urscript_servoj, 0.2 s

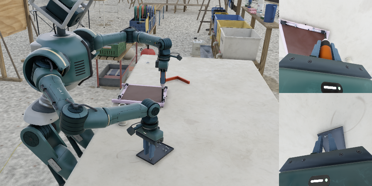R joints 71 49 -84 95 -103 83 -8, 479 -250 42, 0 0 -100, -80 59 0, 19. L joints 92 53 -90 98 -89 91 45, 480 272 161, 0 0 -100, 1 -100 0, 30. Torso joints 343. Base. Camera 602 -1196 738, -16 90 -41, 98 17 1
servoj([1.2445, 0.8585, -1.4611, 1.6587, -1.7959, 1.4527, -0.1341]) # right
rq_move(211) # right
servoj([1.5994, 0.9331, -1.5724, 1.7023, -1.5516, 1.5894, 0.7775]) # left
rq_move(185) # left
set_torso([0.343])
set_base([0.000, 0.000, 0.0000])

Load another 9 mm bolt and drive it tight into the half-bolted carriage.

servoj([1.5987, 0.9404, -1.5717, 1.7106, -1.5528, 1.5881, 0.7793]) # left
rq_move(255) # left
